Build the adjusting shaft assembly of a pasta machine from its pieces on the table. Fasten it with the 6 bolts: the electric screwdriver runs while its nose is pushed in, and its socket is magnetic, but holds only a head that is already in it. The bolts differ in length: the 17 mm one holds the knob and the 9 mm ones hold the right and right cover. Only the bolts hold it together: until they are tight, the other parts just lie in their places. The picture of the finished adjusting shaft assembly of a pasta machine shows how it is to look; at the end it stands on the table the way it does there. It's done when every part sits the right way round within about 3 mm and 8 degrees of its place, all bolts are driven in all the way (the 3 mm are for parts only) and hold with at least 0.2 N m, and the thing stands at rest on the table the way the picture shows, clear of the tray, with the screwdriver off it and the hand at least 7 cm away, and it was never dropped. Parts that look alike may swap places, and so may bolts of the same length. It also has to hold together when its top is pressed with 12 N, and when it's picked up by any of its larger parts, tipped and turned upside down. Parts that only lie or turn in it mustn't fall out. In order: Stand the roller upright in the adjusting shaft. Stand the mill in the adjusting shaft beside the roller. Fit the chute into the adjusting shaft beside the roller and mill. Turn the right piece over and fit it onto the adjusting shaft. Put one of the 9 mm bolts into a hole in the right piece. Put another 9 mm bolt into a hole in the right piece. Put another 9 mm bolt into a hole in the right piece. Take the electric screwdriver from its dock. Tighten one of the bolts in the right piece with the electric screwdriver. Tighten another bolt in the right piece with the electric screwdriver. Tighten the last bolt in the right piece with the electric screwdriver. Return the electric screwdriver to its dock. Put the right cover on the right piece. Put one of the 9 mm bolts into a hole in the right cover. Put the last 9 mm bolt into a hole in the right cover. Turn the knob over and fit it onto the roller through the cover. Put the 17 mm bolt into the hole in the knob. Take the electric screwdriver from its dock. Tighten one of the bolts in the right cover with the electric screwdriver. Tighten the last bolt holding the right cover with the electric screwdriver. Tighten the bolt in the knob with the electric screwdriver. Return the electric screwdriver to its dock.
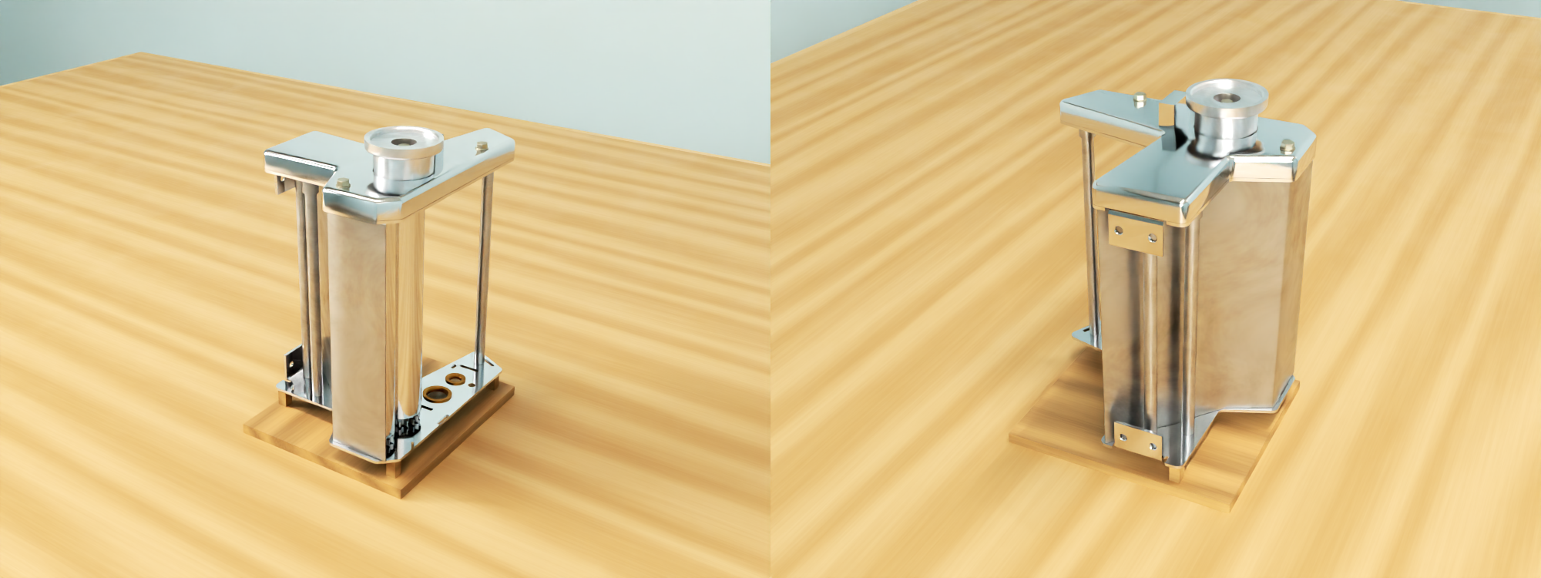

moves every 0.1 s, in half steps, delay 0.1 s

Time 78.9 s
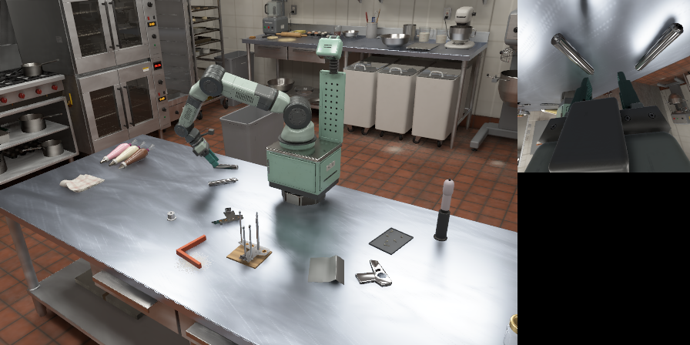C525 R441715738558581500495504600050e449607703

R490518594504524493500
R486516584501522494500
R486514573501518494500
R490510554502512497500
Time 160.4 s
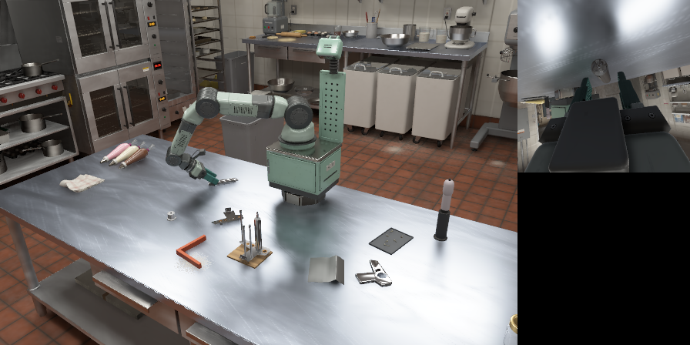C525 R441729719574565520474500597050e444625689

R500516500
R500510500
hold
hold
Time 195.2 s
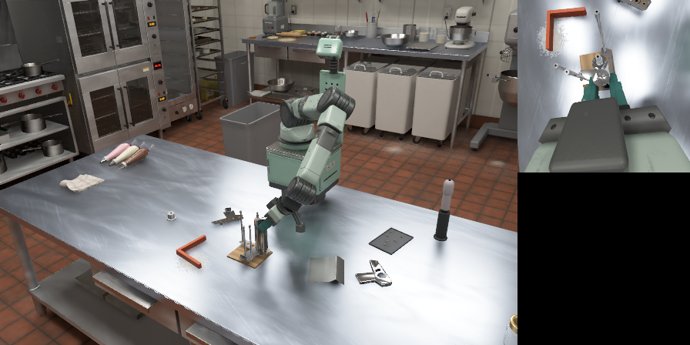C525 R496705576448577537558500582024e560609609

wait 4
Re512508500
R501500498
R501504498
R500506500
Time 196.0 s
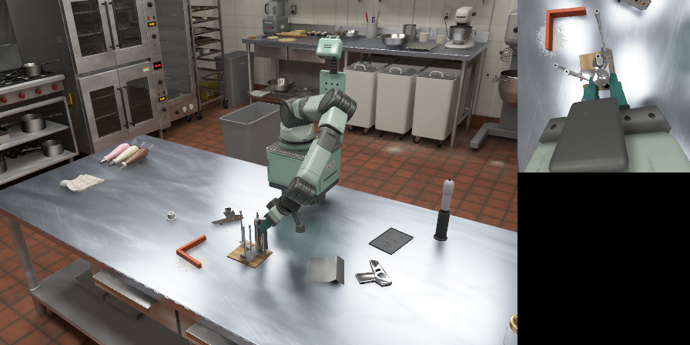C525 R496706576448577537558500581024e561610608

R500506500
R500506500
R500506500
hold
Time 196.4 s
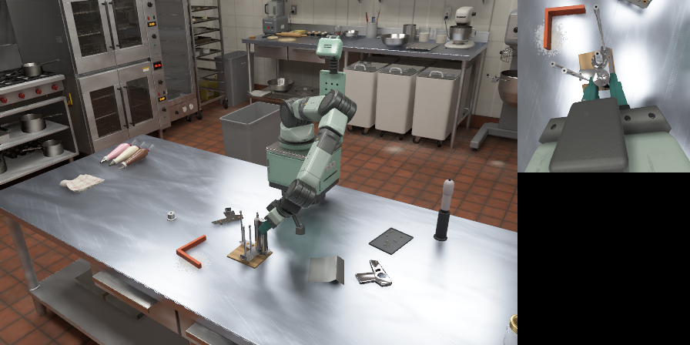C525 R496707576448577537558499581024e561611608

R500498500
hold
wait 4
R500498500500498500500
R501500498500492500500
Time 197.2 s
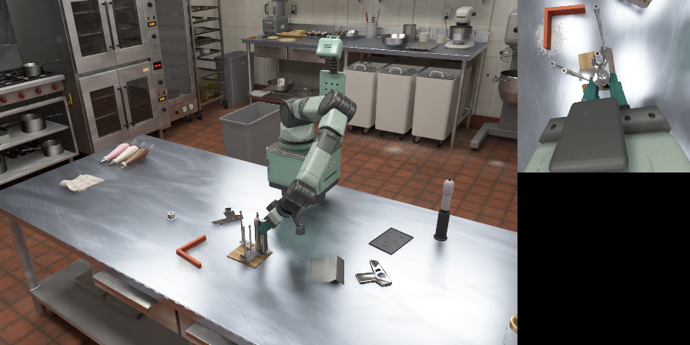C525 R496707576449577537558499582024e561611608

R501502498499486502500
R501502498499488502500
R503502499
R502502501498504499500
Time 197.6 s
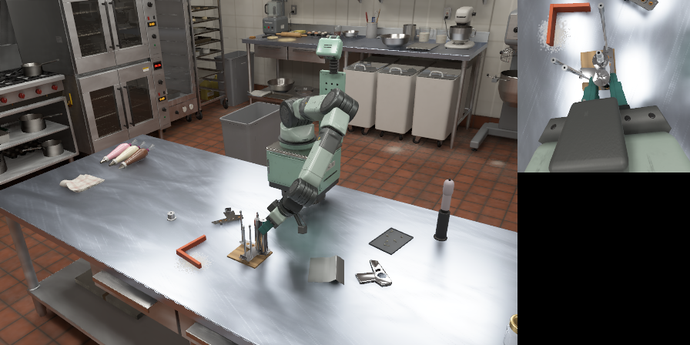C525 R496707576446577534552499586024e563610609

R502502501498512499500
R501502503498518499500
R499502502500518500500
R497502501501516498500
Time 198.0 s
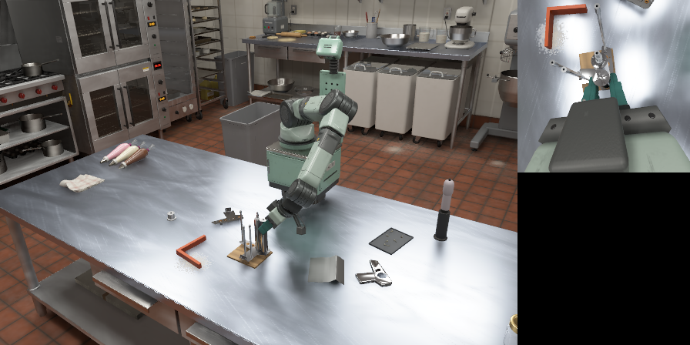C525 R496707576448577537558500582024e562611608

R497502501500512500500
R498502499
R499502497500498500500
R500502500500490500500
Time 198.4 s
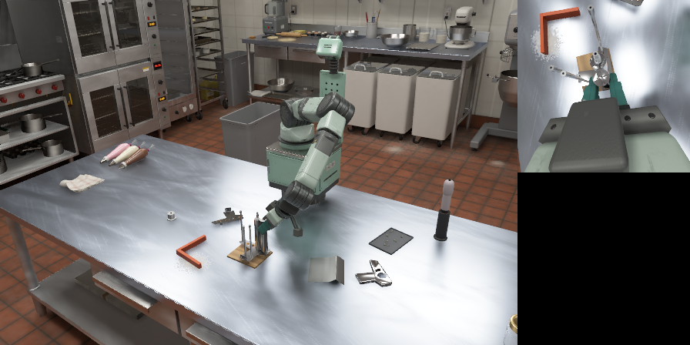C525 R496707576451577541564499577024e559613607

R502502501497486501500
R502502501497490501500
R500502500500496500500
hold
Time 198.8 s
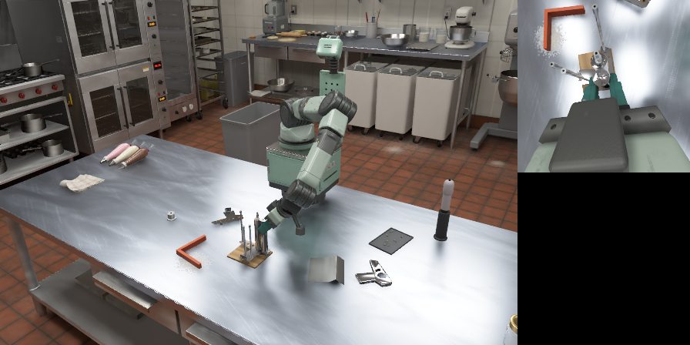C525 R496707576448577537559500581024e561612608

hold
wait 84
R500504500498500499514
R500504500498500499508
hold
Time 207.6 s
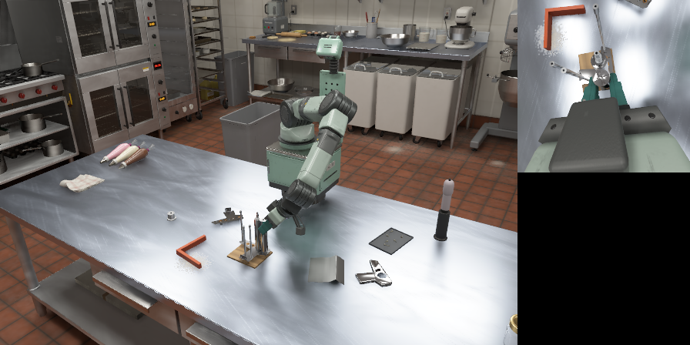C525 R496707576448577537558500581028e561612608

hold
hold
R503494499
R506486497
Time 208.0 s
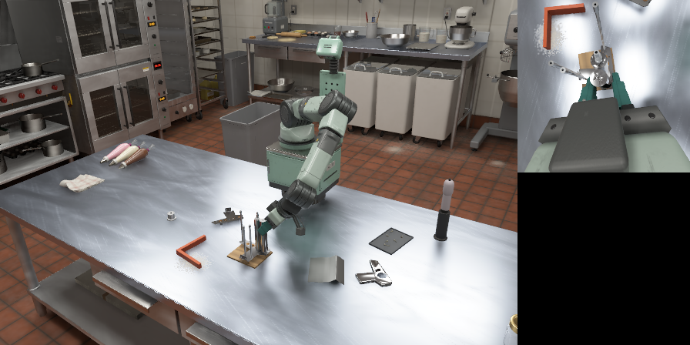C525 R496708576448577537558500581032e561612608

R512472491
R517458487
R522446485499500497500
R524444486496498495483
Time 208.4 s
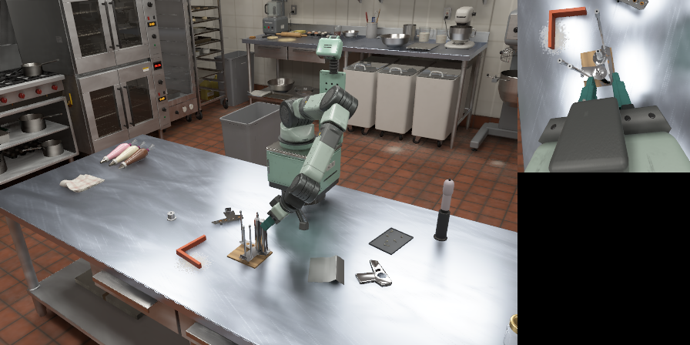C525 R499701574449578537558500581032e562608610

R528456488492494491500
R529476494487492486500
R532496496481490480500
R536512498476488477500
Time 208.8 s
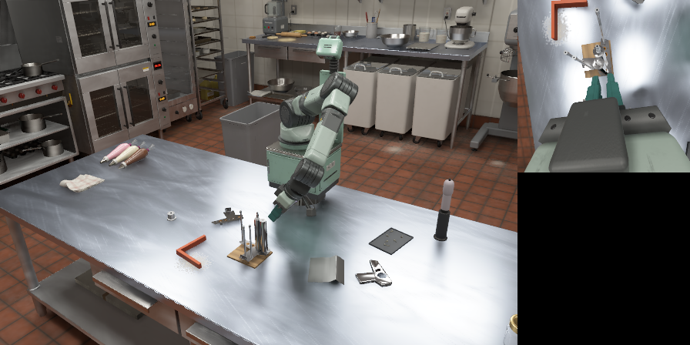C525 R505693572454584528554502584015e563598614

R538520499472488477500
R539520497470488476500
R539520497471490479500
R540522498469492478500
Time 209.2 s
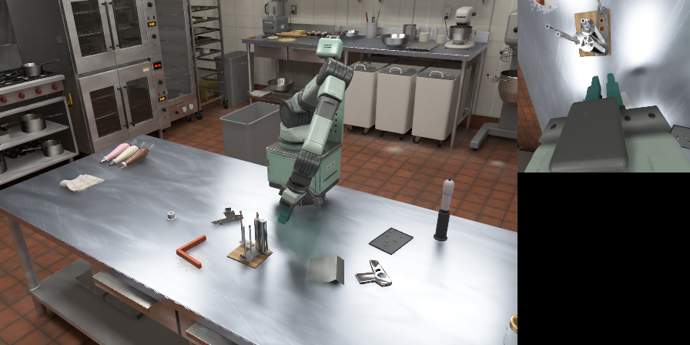C525 R513697571468595506547511587015e560587620

R541522501468496479500
R542520499466498483500
R545520498466500487500
R546520501465502489500
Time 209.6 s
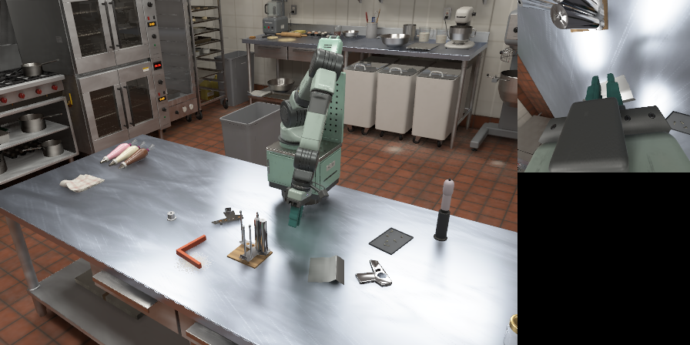C525 R522702571481596481547525584015e553579625

R547522502466506492500
R547522499465510496500
R548524500465512501500
R547522502467514506500
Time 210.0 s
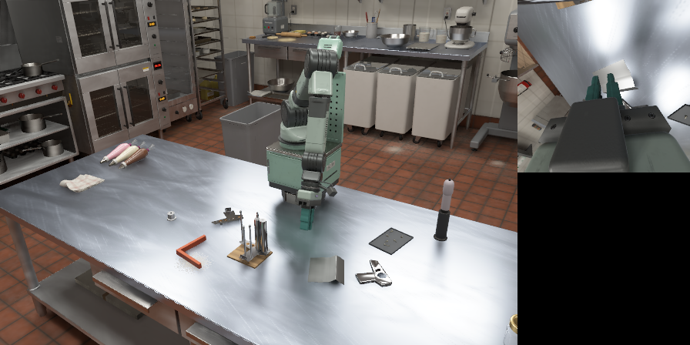C525 R533707571484589458553544572015e549578625

R545522503471518511500
R544524504472520516500
R541522505476520521500
R540520507482520524500
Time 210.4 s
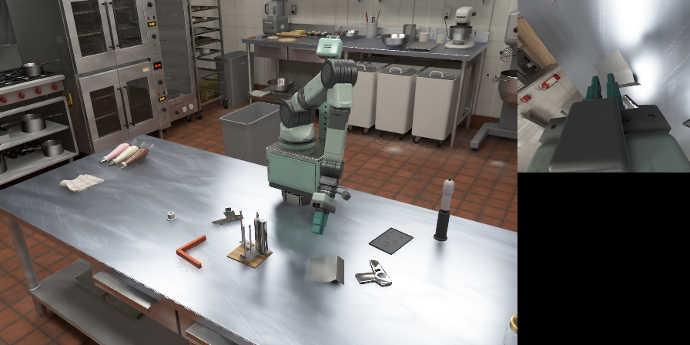C525 R542712572469576443556563554015e564586623

R538518506486520529500
R535516506489520531500
R534516508493518528500
R527514509495516525500
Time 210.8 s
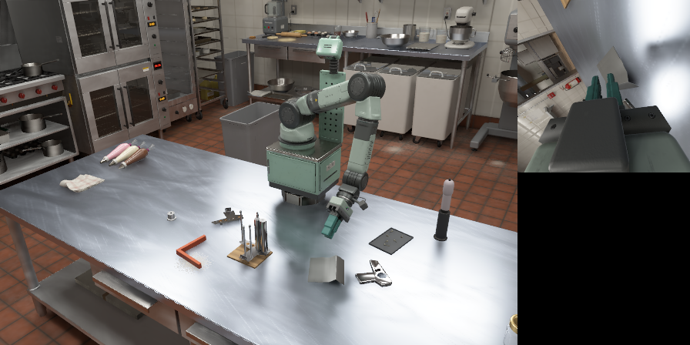C525 R550715574446561442548579539015e589600629

R519510506498512520500
R511506504500508512500
hold
R502502501
